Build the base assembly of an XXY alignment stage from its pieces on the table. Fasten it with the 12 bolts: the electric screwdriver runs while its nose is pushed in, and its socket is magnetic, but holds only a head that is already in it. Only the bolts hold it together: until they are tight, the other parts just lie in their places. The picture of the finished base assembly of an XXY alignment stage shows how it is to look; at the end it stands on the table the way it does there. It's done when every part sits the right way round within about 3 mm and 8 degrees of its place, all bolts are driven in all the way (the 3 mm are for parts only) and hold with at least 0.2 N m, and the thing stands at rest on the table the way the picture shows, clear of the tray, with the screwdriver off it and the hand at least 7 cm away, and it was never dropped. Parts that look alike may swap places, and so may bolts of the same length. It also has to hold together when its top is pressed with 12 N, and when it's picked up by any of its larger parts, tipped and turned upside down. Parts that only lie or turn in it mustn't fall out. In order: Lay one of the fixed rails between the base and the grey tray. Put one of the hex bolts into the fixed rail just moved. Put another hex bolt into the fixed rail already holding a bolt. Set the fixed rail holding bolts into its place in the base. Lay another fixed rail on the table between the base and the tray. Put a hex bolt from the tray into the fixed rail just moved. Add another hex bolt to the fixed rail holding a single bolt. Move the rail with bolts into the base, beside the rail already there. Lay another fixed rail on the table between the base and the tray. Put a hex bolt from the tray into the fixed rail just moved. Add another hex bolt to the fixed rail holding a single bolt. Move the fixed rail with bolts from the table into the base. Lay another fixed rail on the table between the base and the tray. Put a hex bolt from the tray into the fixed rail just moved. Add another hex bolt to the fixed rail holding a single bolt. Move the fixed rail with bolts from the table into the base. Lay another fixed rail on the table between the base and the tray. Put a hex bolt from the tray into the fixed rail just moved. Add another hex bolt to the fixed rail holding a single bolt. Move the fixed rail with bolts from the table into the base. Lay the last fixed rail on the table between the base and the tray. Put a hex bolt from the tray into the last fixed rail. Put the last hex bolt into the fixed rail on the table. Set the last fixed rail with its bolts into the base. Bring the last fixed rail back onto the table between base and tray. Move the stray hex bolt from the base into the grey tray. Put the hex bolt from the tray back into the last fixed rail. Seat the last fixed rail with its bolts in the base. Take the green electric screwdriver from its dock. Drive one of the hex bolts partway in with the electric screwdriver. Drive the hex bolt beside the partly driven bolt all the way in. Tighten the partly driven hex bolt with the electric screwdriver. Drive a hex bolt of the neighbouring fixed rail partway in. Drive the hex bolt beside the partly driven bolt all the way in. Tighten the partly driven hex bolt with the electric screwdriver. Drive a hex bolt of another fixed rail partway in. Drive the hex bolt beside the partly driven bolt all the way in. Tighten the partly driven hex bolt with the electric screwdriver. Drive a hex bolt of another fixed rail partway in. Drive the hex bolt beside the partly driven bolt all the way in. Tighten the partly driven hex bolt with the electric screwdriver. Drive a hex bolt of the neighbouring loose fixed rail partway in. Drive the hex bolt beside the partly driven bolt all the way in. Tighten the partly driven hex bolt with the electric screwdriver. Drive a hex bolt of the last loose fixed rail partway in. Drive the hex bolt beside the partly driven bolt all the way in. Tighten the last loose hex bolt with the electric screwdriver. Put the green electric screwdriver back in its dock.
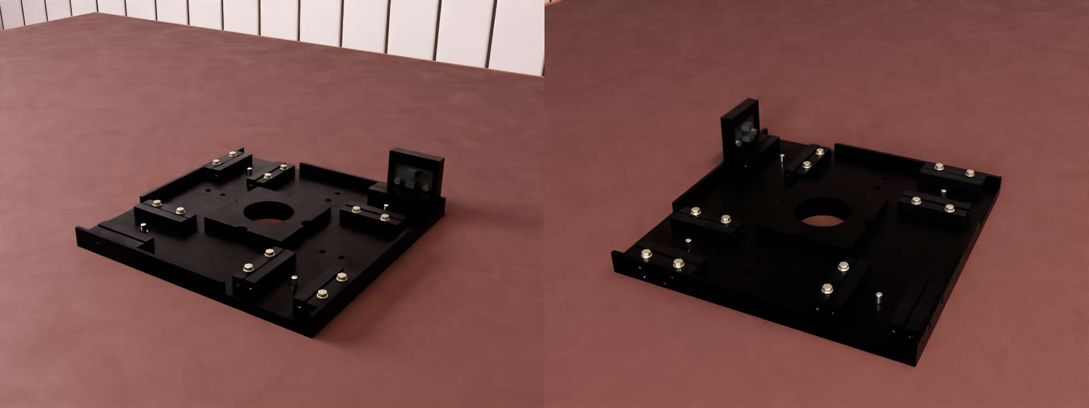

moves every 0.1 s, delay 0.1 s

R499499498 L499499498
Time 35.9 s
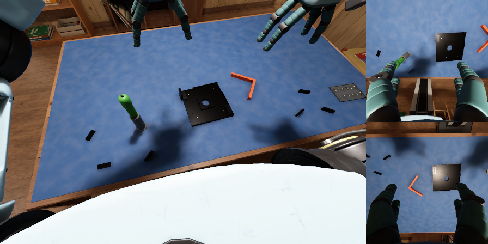C564 R567559339500600497402499479112t519434631i519566631m481566631r481434631e610513275 L486555340500600500598500521112t519566631i519434631m481434631r481566631e434525289

hold
hold
hold
L499500499
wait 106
B500497500
B501492500
B502485500
B503478500
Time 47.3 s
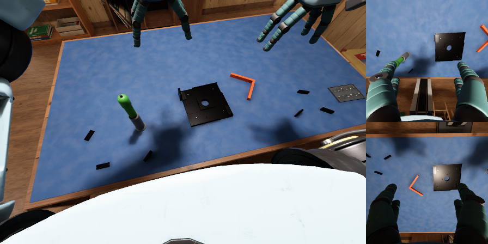C564 R569558339500600497402500479112t519434631i519566631m481566631r481434631e613513276 L488555341500600500598500521112t519566631i519434631m481434631r481566631e436525290

B503471500
B504466499
R501500499 B505460499
L500499498 B505455500
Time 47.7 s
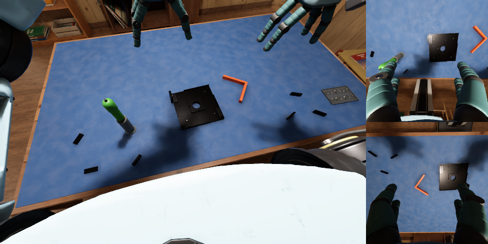C564 R575557340500600497402500478112t519434631i519566631m481566631r481434631e619512277 L495554341500600500598500522112t519566631i519434631m481434631r481566631e443524290

B505450500
B506447499
B507443499
B507440499
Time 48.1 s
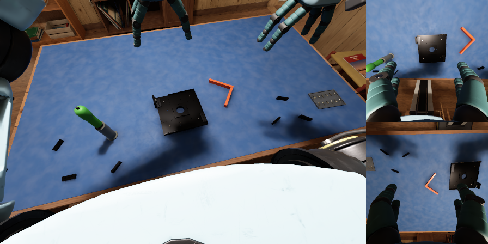C563 R575559344500600497402500478112t519434631i519566631m481566631r481434631e618514281 L494555345500600500598500522112t519566631i519434631m481434631r481566631e442525294

B507438500
B507436500
B507435499
B507436499
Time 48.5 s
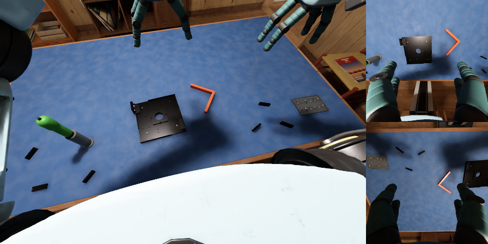C564 R574558342500600497402499478112t519434631i519566631m481566631r481434631e617512279 L493554343500600500598500522112t519566631i519434631m481434631r481566631e441524292

B507437499
B507438500
B507439500
B507442499
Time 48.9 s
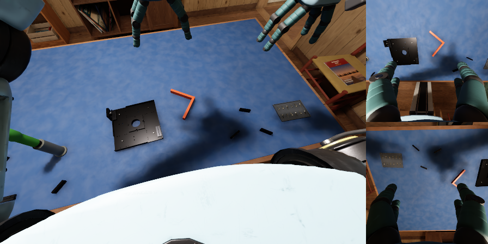C564 R572556341500600497402499478112t519434631i519566631m481566631r481434631e612510277 L491552341500600500598500522112t519566631i519434631m481434631r481566631e436522289

B507446499
B506450499
B505455500
B504460500
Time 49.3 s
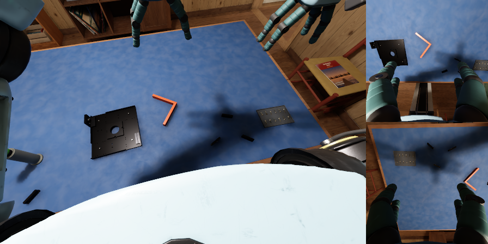C564 R571561341500600497402499479112t519434631i519566631m481566631r481434631e614515277 L491558342500600499598500521112t519566631i519434631m481434631r481566631e438527291

B504466500
B503471500
B503477500
B502484500
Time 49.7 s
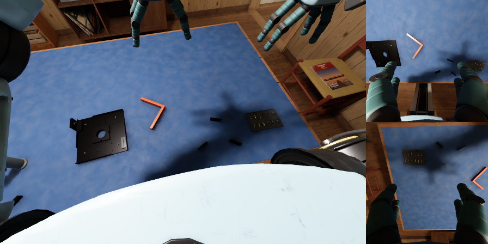C564 R572558337500600497402499478112t519434631i519566631m481566631r481434631e615512274 L491554338500600500598500522112t519566631i519434631m481434631r481566631e439524286

B501491499
hold
hold
hold
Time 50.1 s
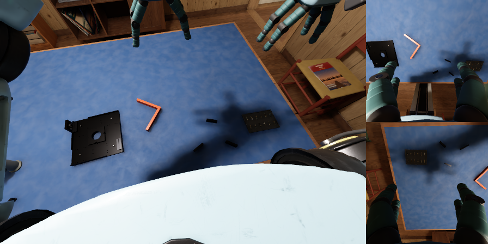C565 R565560337500600497402500478112t519434631i519566631m481566631r481434631e609514274 L484556338500600500598500522112t519566631i519434631m481434631r481566631e432526287

hold
hold
hold
hold
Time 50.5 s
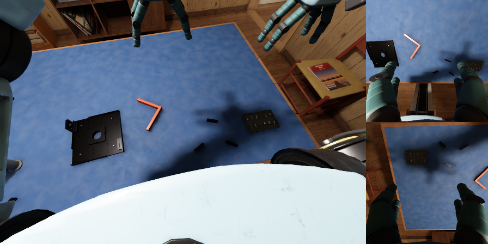C564 R568558342500600497402499479112t519434631i519566631m481566631r481434631e611512278 L488554344500600500598500521112t519566631i519434631m481434631r481566631e435524293

hold
hold
hold
hold
hold
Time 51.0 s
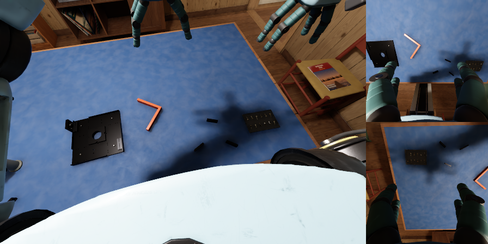C563 R568557342500600497402499479112t519434631i519566631m481566631r481434631e611512278 L487554344500600500598500521112t519566631i519434631m481434631r481566631e435524293

hold
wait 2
L501500498500500499500
L506502497499500495500
L514504495498500489500e496504501
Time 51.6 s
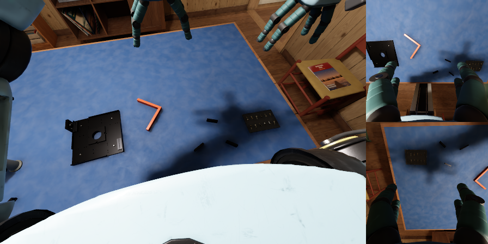C564 R568557342500600497402499479112t519434631i519566631m481566631r481434631e611512278 L487554343500600500598500521112t519566631i519434631m481434631r481566631e434524293

L524506492497500482500
L535506488494499474500e487509501
L545502483491497466500e483513501
L553494478487494458500e478515500
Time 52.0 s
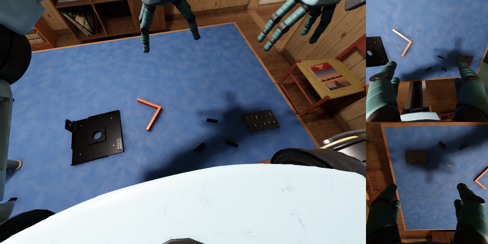C564 R568557342500600497402499479112t519434631i519566631m481566631r481434631e611512278 L496556341519598495596482521112t519566631i519434631m481434631r481566631e431526294

L559483473481490451500e474520500
L559467472474485444500e470524498
L553450474466479440500e467527496
L541435482457474438500e464531494
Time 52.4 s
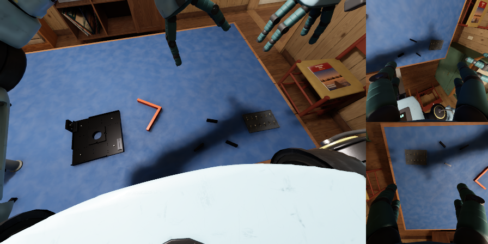C564 R568558342500600497402499479112t519434631i519566631m481566631r481434631e611512278 L515551333565574483574444538112t519566631i519434631m481434631r481566631e423532293

L524424496447469438500e462533491
Re499499501 L503423514437465439500e461535488
L481430535430462442500e461537484
L458445555426459445500e462539481
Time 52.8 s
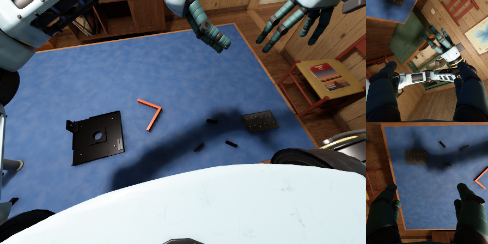C564 R568559342500600497402499479112t519434631i519566631m481566631r481434631e611513278 L524528332599510487516450585112t519566631i519434631m481434631r481566631e411542290

L439468568425457451500
L426502571423457459500
L422539563421459469500e468535473
L424575544419463479500e470532471
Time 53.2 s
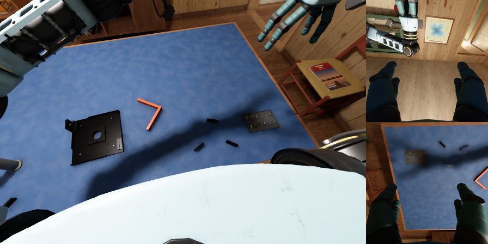C564 R568557342500600497402499479112t519434631i519566631m481566631r481434631e611512278 L507516353586472542467530589112t519566631i519434631m481434631r481566631e400551283

L428607521417467489500e472530469
L428635499417470498500e474528468
L424649479418471506500e476523467
L420651458421474511500e478519467
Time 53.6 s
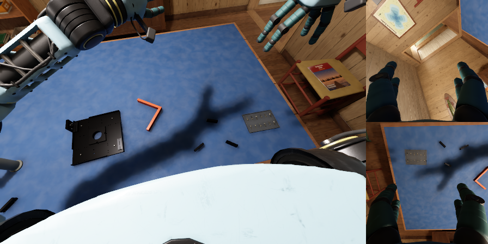C563 R568558342500600497402499479112t519434631i519566631m481566631r481434631e611512278 L487542363564508576454584530112t519566631i519434631m481434631r481566631e393559276

L422640437425477514500e480516468
L428621419430482516500
L436598409436486516500e486510473
L444575407442490516500
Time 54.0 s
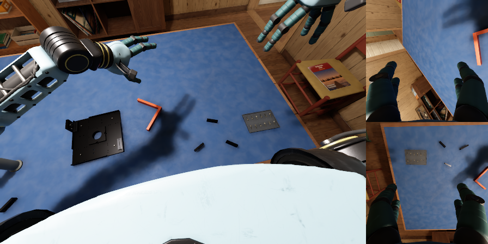C563 R568558342500600497402499479112t519434631i519566631m481566631r481434631e611512278 L460592345538576552447564445112t519566631i519434631m481434631r481566631e385565263

L453554411449493514500e492507480
L461537421457496512500
L469524434465497510500
L477515449473499508500e497504492
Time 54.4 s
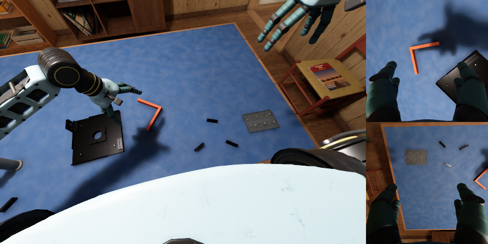C563 R568558342500600497402499479112t519434631i519566631m481566631r481434631e611512278 L445609318523597509446520418112t519566631i519434631m481434631r481566631e382566256

L485508466482500505500
L492504480489500503500
L496501491
hold
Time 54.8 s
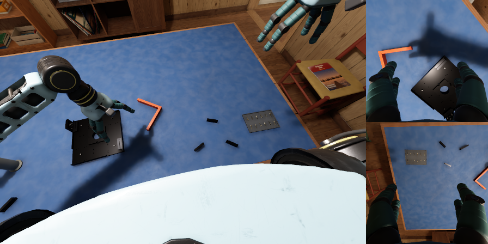C563 R568557342500600497402499479112t519434631i519566631m481566631r481434631e611512278 L440612308518598491446502416112t519566631i519434631m481434631r481566631e381567255

hold
hold
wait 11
R501501499500501500500
R504505499500505500500
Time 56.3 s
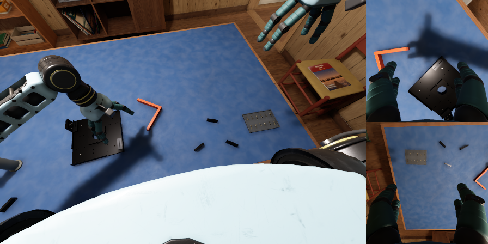C563 R568557342500600497402500479112t519434631i519566631m481566631r481434631e611512278 L440612307517598489446500416112t519566631i519434631m481434631r481566631e381567255

R511512500500512500500e503502496
R518522500500521501500e506503492
R526532499500529501500e508505488
R531543497499537502500e511509485
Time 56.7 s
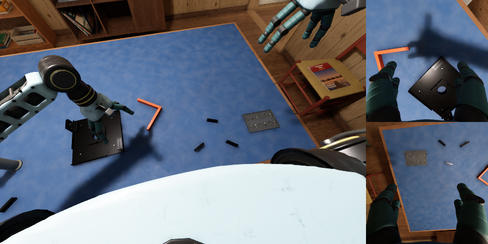C563 R572562342499600497400499493112t519434631i519566631m481566631r481434631e613513276 L440612307517598489446500416112t519566631i519434631m481434631r481566631e381566255

R534553494498543502500e513512483
R534561489497548503500e514515482
R532567484496550504500
R526570479495550505500e514520482
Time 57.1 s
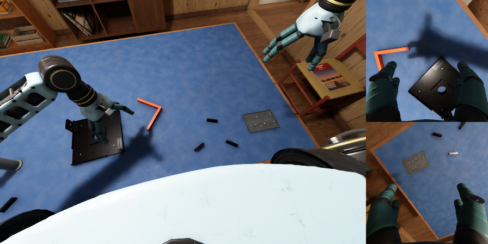C563 R582578342494600496408496538112t519434631i519566631m481566631r481434631e617518270 L440612307517598489446500416112t519566631i519434631m481434631r481566631e381567255

R520571475494549505500e513522484
R512569472493546506500e511523486
R505563471492541506500e510523488
R499555472492535505500e508521491
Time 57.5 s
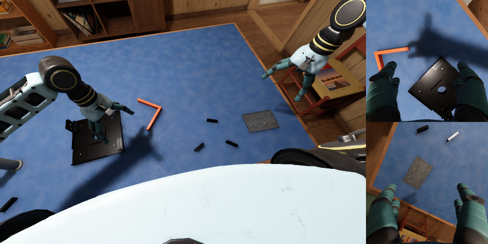C563 R589600335486599495439495579112t519434631i519566631m481566631r481434631e621524265 L440612307517598489446500416112t519566631i519434631m481434631r481566631e381567255

R495545475493528505500e506518493
R494533480494521503500
R495521486496514502500
R497511492
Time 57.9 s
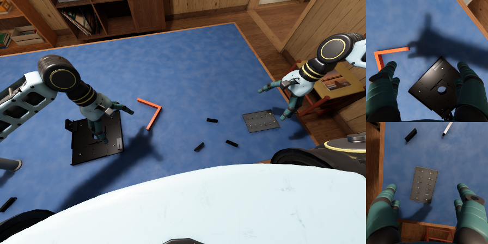C563 R588614328479597493466499594112t519434631i519566631m481566631r481434631e622528264 L440612307517598489446500416112t519566631i519434631m481434631r481566631e381567255

hold
hold
hold
hold
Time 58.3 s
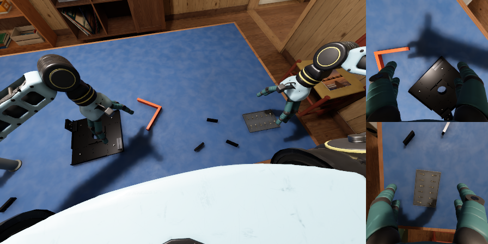C563 R587615327478597493470500595112t519434631i519566631m481566631r481434631e622528264 L440611307517598489446500416112t519566631i519434631m481434631r481566631e381566255

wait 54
Rt500502500i500498500m500498500r500502500
R496500498t500512500i500488500m500488500r500512500
R491502497501499500500
R480505497501497500500t500511500i500489500m500489500r500511500
R469508496501496499500t500511499i500490499m500490499r500510499
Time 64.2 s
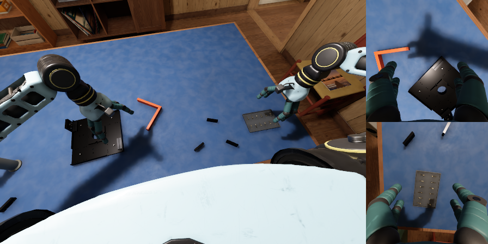C563 R585616327478597493469500595092t519446631i519554632m481554632r481446632e622529264 L440611307517598489446500416112t519566631i519434631m481434631r481566631e381566255

R457513494500494499500t500511497i500489499m500489499r500511499
R447517492501493499500t500511491i500489494m500489494r500511494
R440519491501492499500t500517483i500487487m500487487r500513487
R437519492501492498500t500515484i500483483m500483483r500517483
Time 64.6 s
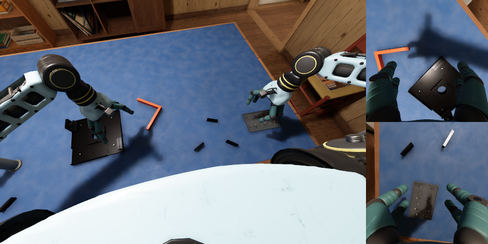C563 R571621325480598492463500593063t519462623i519541627m481541627r481459627e623538270 L440611307517598489446500416112t519566631i519434631m481434631r481566631e381566255

R435518493502492498500t500512488i500486485m500486485r500514485e489564531
R435518493502492498500t500509493i500490489m500490489r500510489
R434518493502491499500t500507496i500492493m500492493r500508493
R434519492502491499500t500502498i500493496m500493496r500507496
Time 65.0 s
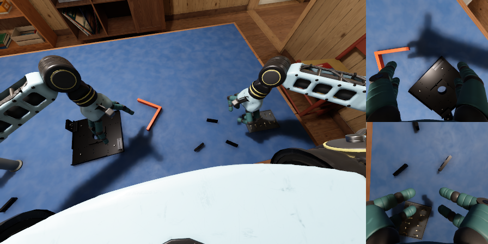C563 R551628323483598491454500589033t519477610i519526611m481526611r481474611e619559280 L440612307517598489446500416112t519566631i519434631m481434631r481566631e381567255

R434517493502491499500t500502499i500498498m500498498r500502498
R433516494502492498500i500497499m500497499r500503499
R435515494502492498500t500502499i500497498m500497498r500503498e451548532
R436516493502492499500t500504498i500494497m500494497r500506497
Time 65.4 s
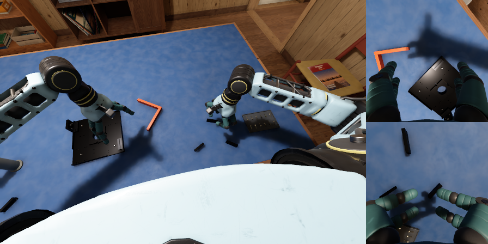C563 R530634322486599491446500584027t519478609i519522609m481522609r481478609e606578289 L440613307517598489446500416112t519566631i519434631m481434631r481566631e381567255

R443518493502492499500t500501500i500499500m500499500r500501500
R451520493502493499500
R464520494
R476518495501497500500
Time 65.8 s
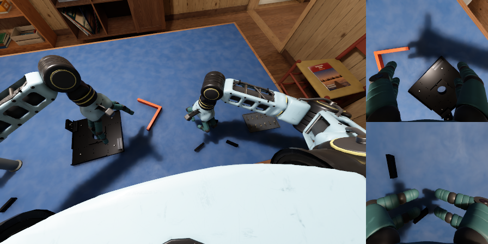C563 R514639320488599491440500580025t519480609i519520609m481520609r481480609e592586296 L440612307517598489446500416112t519566631i519434631m481434631r481566631e382567255

R486513496
hold
hold
hold
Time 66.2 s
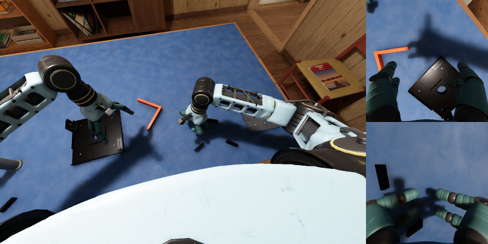C563 R511642319488599491439500579025t519479609i519521609m481521609r481479609e589588296 L440612307517598489446500416112t519566631i519434631m481434631r481566631e382567255

hold
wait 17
R501499498i500499500m500499500r500501500
R501499494t500503498i500495497m500495497r500505497
R501499487t500507496i500489494m500489494r500511494
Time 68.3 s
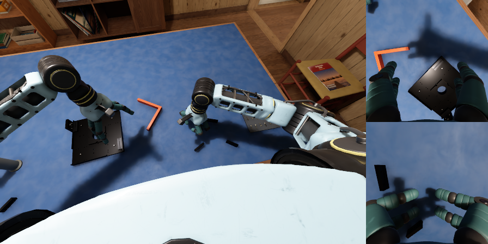C563 R511642319488599491439499579023t519480608i519520609m481520609r481480609e589589296 L440612307517598489446500416112t519566631i519434631m481434631r481566631e382567255

R502498477t500510494i500486491m500486491r500514491
R503498467500499500500t500508496i500488493m500488493r500512493
R504497460t500507497i500492497m500492497r500508497
R504497456t500497503i500508507m500508507r500492507
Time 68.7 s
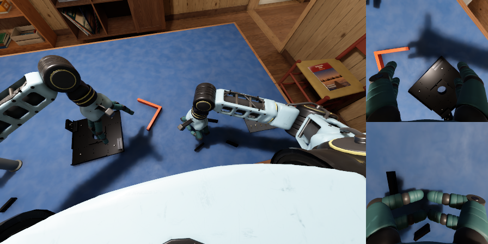C563 R511642311488599492439499579001t519489605i519506601m481506601r481494601e592589294 L440612307517598489446500416112t519566631i519434631m481434631r481566631e382567255

R504496455
R504496457i500510507m500509506r500491506
R504499462
R503503470
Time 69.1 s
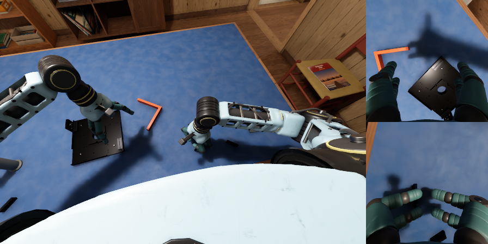C563 R512641298488599492439499579015t519485609i519515609m481515608r481485608e594590290 L440612307517598489446500416112t519566631i519434631m481434631r481566631e382567255

R503507481
R502511490
R501513495
R501513497
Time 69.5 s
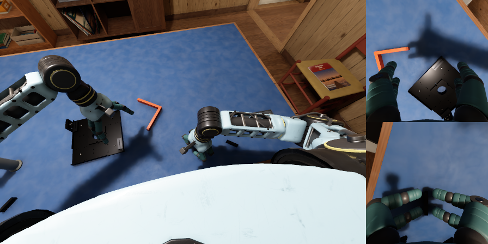C563 R513643293488599491439499579015t519484609i519516609m481516609r481484609e595591288 L440612307517598489446500416112t519566631i519434631m481434631r481566631e382567255

R501513498
R502511497
R503508497
R503505495
